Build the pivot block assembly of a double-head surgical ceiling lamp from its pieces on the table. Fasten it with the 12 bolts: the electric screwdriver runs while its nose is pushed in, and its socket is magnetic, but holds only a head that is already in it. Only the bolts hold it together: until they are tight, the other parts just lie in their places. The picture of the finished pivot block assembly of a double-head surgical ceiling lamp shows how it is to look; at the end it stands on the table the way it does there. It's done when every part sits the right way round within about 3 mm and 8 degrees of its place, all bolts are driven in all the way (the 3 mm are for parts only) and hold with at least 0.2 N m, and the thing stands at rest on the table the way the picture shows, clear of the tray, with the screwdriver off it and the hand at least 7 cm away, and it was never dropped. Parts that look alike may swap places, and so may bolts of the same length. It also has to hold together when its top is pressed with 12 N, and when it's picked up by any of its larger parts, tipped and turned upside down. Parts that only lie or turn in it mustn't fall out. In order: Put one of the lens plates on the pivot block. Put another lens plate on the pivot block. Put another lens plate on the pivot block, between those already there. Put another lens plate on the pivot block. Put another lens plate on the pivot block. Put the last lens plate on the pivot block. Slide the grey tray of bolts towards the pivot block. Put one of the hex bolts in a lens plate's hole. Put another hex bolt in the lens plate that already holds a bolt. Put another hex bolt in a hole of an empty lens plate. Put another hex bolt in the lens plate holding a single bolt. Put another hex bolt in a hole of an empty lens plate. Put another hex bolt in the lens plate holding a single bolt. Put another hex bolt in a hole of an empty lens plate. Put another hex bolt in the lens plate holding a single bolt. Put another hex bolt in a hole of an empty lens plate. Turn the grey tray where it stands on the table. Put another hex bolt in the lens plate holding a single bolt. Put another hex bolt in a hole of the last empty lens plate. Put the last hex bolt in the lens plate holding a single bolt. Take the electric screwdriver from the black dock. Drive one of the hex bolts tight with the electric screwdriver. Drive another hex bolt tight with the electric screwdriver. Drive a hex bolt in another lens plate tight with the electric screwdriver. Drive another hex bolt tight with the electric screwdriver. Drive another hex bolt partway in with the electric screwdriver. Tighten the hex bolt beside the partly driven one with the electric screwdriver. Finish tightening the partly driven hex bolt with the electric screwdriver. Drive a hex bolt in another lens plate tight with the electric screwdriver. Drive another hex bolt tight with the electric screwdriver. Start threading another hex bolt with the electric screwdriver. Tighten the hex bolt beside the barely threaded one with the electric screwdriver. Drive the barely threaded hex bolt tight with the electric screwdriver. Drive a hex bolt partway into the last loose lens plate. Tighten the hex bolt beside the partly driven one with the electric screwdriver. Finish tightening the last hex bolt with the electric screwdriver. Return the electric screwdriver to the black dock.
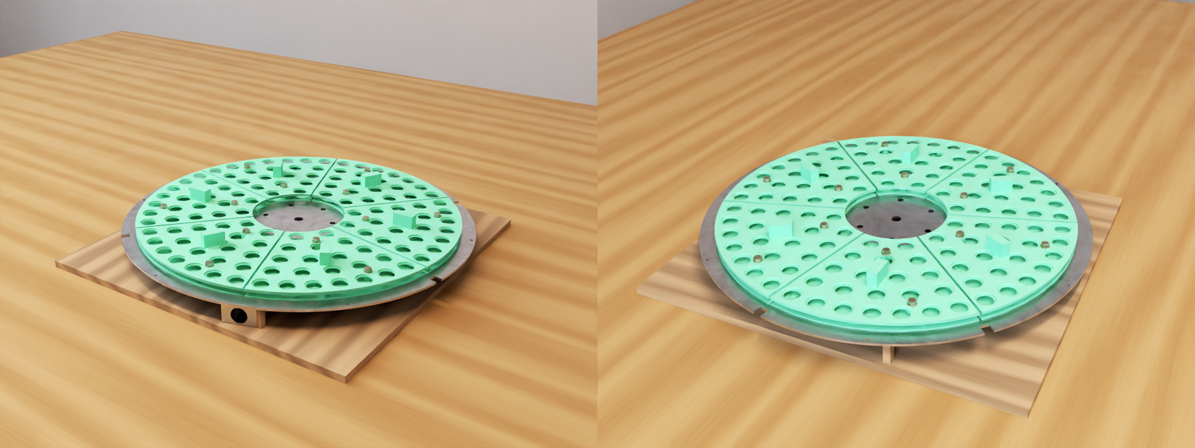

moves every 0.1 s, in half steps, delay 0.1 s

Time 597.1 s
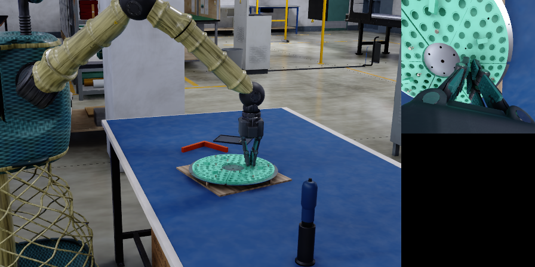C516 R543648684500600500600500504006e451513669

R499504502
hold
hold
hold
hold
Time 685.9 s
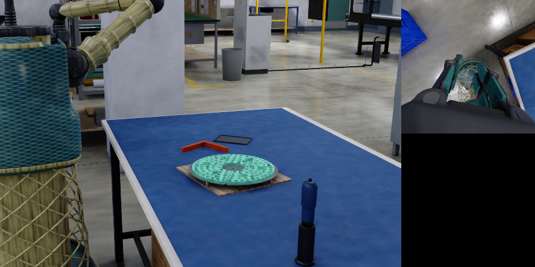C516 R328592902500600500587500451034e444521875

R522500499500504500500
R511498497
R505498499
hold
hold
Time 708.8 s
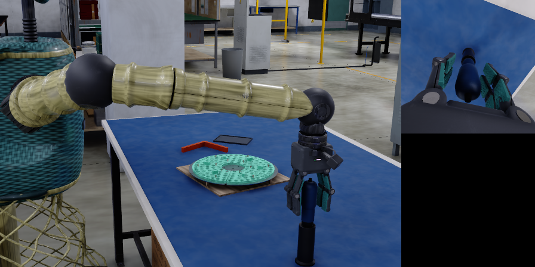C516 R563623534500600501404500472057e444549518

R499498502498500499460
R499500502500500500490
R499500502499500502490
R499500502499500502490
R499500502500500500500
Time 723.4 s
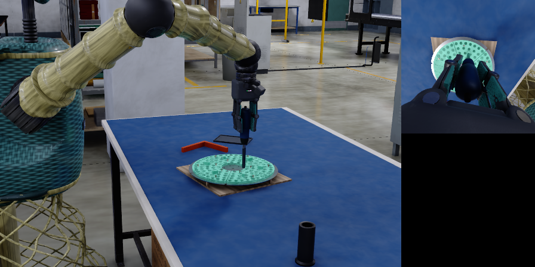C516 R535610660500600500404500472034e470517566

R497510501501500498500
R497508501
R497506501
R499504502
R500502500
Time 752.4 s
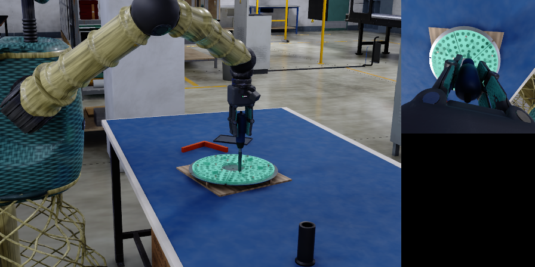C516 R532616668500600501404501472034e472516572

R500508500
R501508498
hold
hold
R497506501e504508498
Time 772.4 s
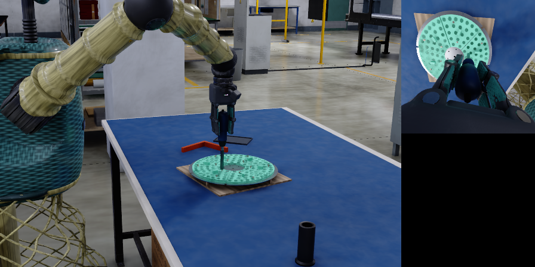C516 R518615671500600502404501472034e468512570

R498504499
R499506497
R501508498
R503508499
R502506501
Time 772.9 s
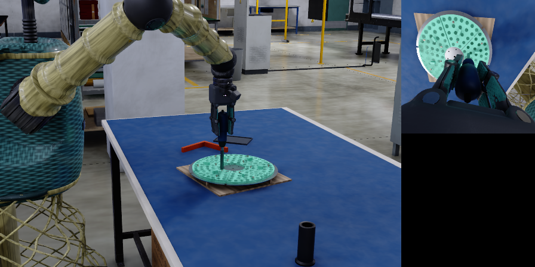C516 R518616671500600502404501472034e469513570

R499506502
hold
R497506501
R496506500
hold
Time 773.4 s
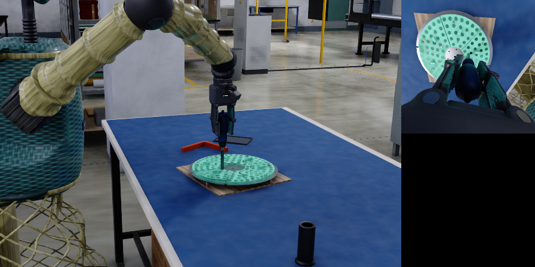C516 R518616671501600502404501472034e469512570

R498506496
hold
R500506496
R501506498
R503506499
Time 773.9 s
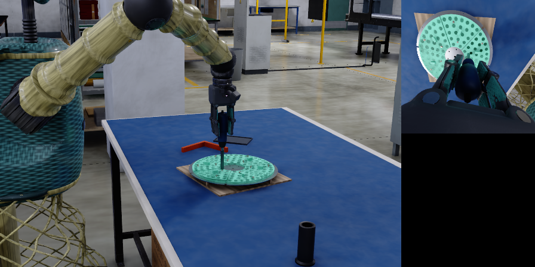C516 R518616671501600503404502472034e469513570

R502506501
hold
R497506501
hold
R496508500
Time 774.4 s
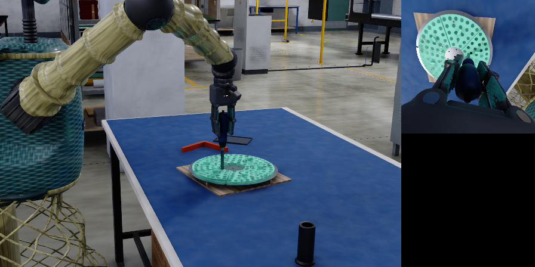C516 R518616671501600502404501472034e469512570

R497508498
hold
R499506497
hold
hold
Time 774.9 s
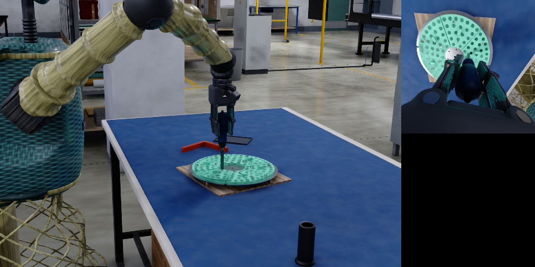C516 R518616671501600502404502472034e469512570

R500508500
hold
hold
R498508499
hold
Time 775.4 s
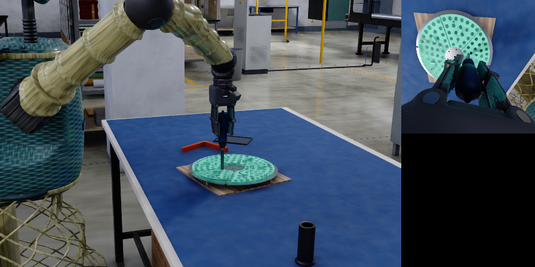C516 R518616671501600502404501472034e469512570

hold
hold
hold
hold
hold
R498510499
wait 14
R498508499
R500502500
R500498500
R500496500
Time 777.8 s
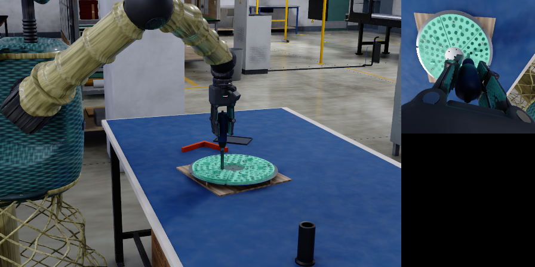C516 R518616671501600502404501472034e469512571

R498494499
R498494499
R499494502
R499494502
R500494500
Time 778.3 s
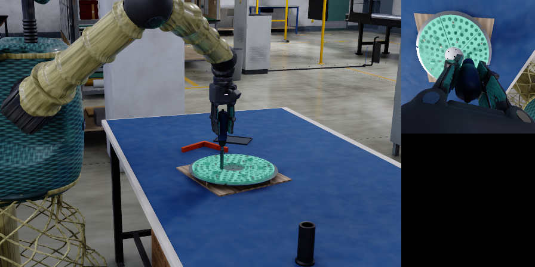C516 R518615671500600501404500472034e468511571

hold
R500496500
R499496502
R499494502
hold
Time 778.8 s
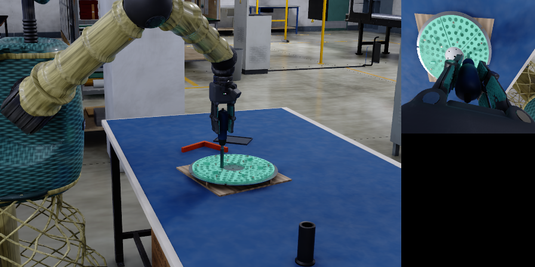C516 R518614671500600501404501472034e468511571

hold
R500498500
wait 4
R499496502
R500494500
R500492500
R499488502
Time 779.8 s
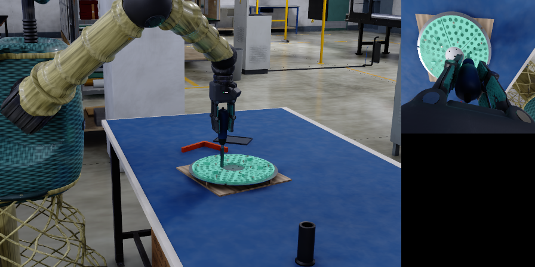C516 R518613671500600501404501472034e468511570

R497486505
R498486508
R498488508
R499492506
R498496508e506504501
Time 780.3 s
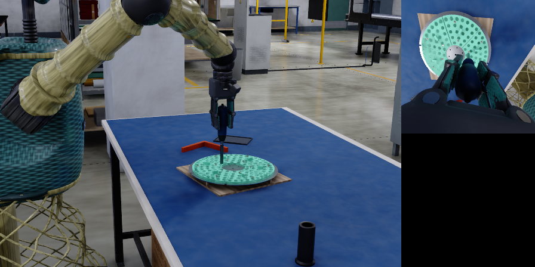C516 R517610673500600501404501472034e467509571

R498500508
R497506505
R499508502
R500506500
R500504500
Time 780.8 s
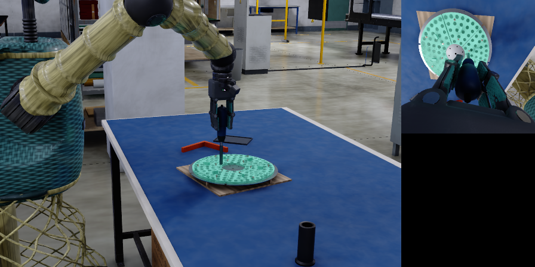C516 R517612674500600501404500472034e469511572

R499502502
R499500502
hold
hold
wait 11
R503500499498500503500
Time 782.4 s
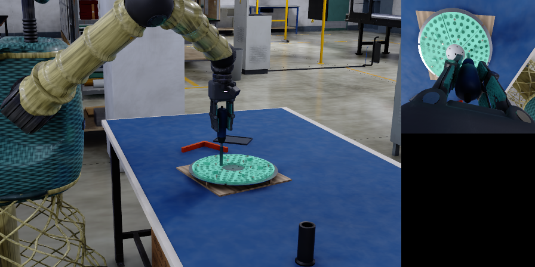C516 R517613674500600501404501472034e469511572

R507502500497500505500
R511504497498500508500
R511504497497500510500
R513502498497500510500
R513504498495500509500
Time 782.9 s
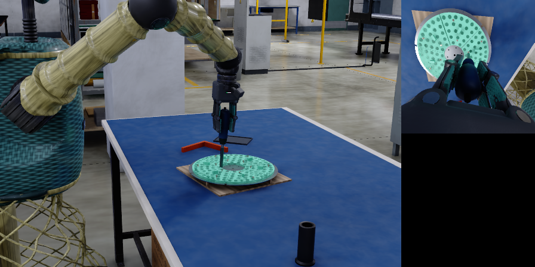C516 R520614673493600499404493472034e472513574

R508504498
R503504499
R500502500500500500500
hold
R501500503
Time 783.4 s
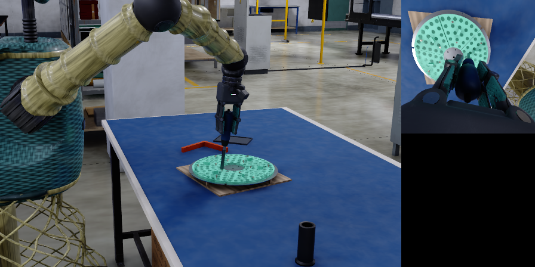C516 R521615673490600497404490472034e473514576

hold
R502500501
R502500501
R502500501
R502500501
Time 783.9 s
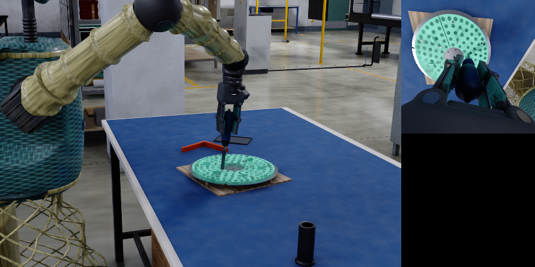C516 R522615673490599497404490472034e473514576

R502500501
R501500503
R499500502501500498500
R496500500502500497500
R492500498504500493500
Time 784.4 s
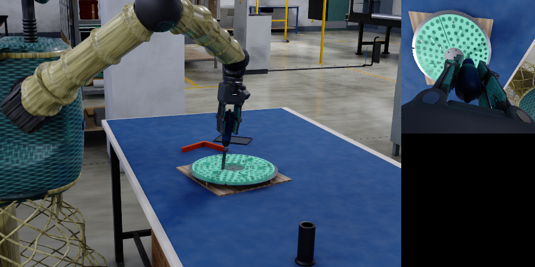C516 R522615673491600497404490472034e473514576

R489500496504500493500
R486500496504500493500
R486500496504500493500
R487500495503500495500
R489500496503500495500e492504482
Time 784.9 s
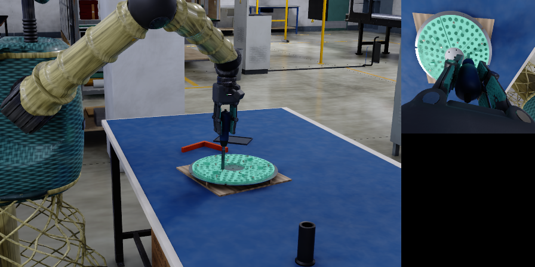C516 R519615672499600500404499472034e469511572

hold
hold
hold
hold
hold
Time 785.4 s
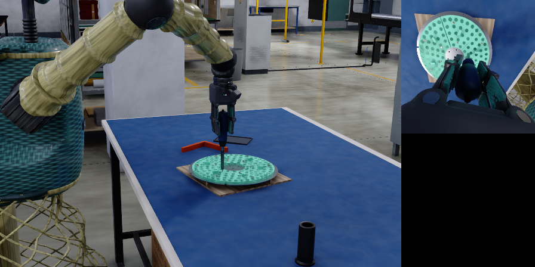C516 R518615671501600501404501472034e469512571

R498500499
hold
hold
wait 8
R500500500
hold
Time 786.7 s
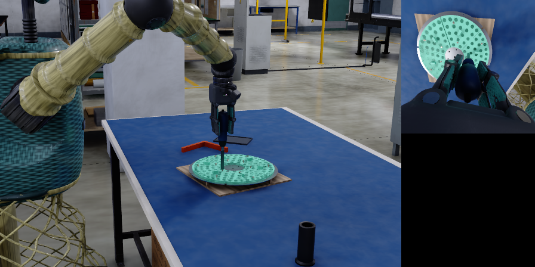C516 R518615671501600501404501472034e469512570

hold
R497502501
R496502500
hold
R496502500
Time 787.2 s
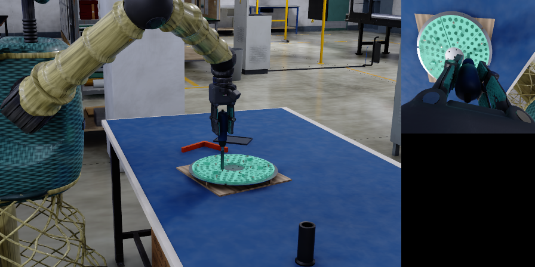C516 R518615671501600501404502472034e468512570

R497504498
R498506499
R500508500
hold
hold
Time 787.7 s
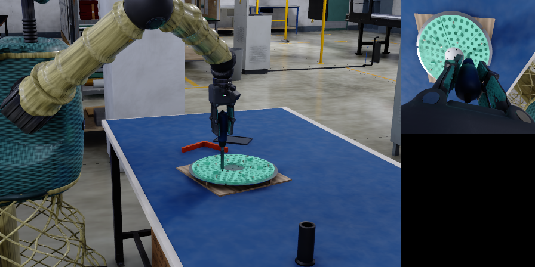C516 R518616671501600502404501472034e469512570

hold
hold
hold
hold
hold
R498506499
hold
hold
hold
hold
hold
R498508499
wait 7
R498508499
hold
hold
hold
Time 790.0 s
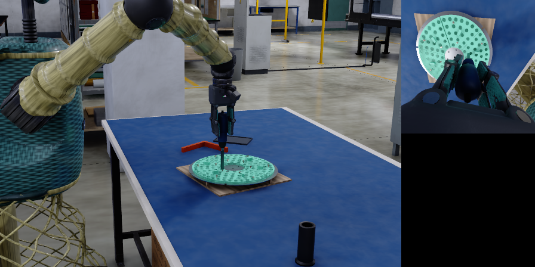C516 R518616671501600502404502472034e469512570

hold
hold
R498508499
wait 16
R500506500
R499502502
R499498502
R499498502
hold
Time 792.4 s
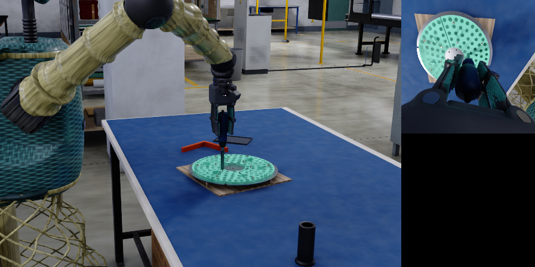C516 R518615671501600501404501472034e469512571

R498502499
R496502500
hold
R496504500
hold
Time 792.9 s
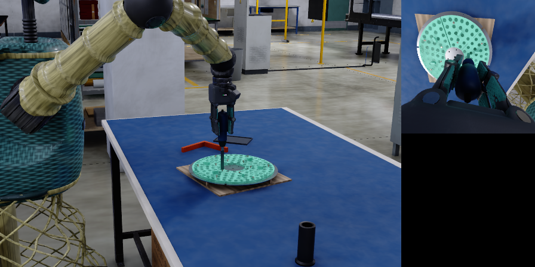C516 R517615671501600501404502472034e468511571

R498508499
R500508500
hold
hold
hold
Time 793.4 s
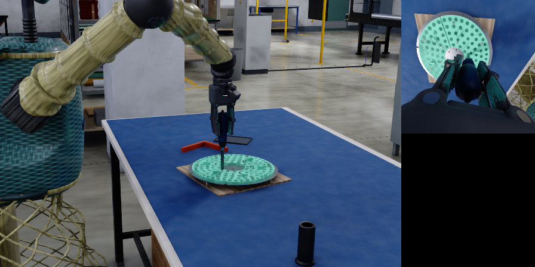C516 R518616671501600501404501472034e469512571

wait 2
R497506501
hold
R498506499
R498506499
hold
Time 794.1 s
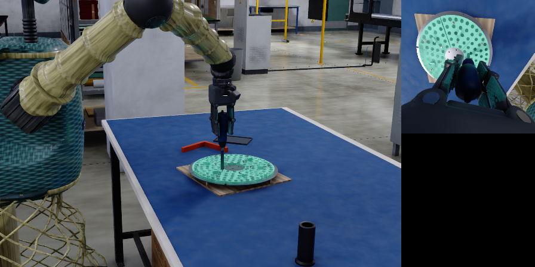C516 R518616671501600501404502472034e469512571

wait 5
R498508499
hold
hold
hold
R497508501
hold
hold
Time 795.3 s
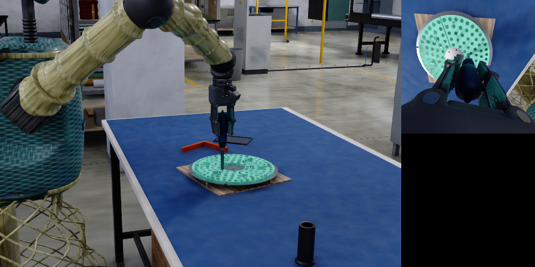C516 R518616671502600501404502472034e469512571

hold
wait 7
R498510499
hold
R500498500500500500500
R499498502499500502500
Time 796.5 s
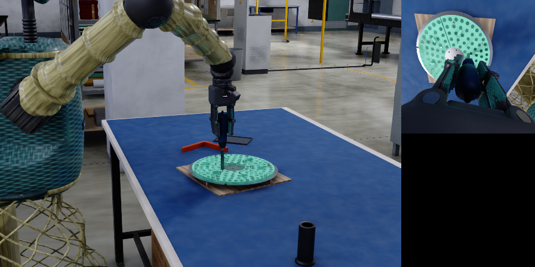C516 R518616671502600501404502472034e468511571

hold
hold
hold
hold
hold
hold
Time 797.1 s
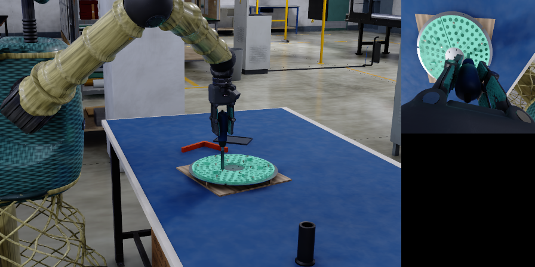C516 R518616671502600501404502472034e468511571

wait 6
R498504499501500503500
R498502499
R500500500
R500498500500500504500
R500496500
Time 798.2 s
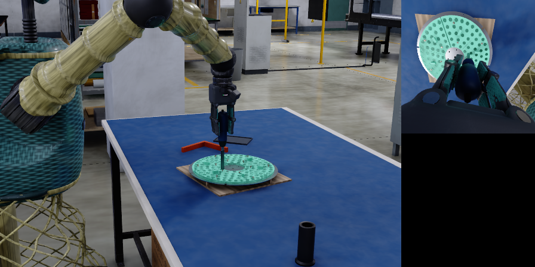C516 R518615671501600501404501472034e468511571

hold
R497496501
hold
R500494500
hold
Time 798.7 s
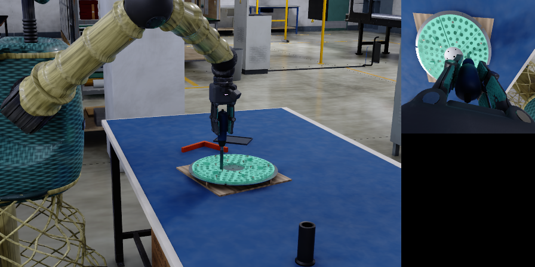C516 R518615671499600501404500472034e468511571

R502494501
hold
R500494500
hold
hold
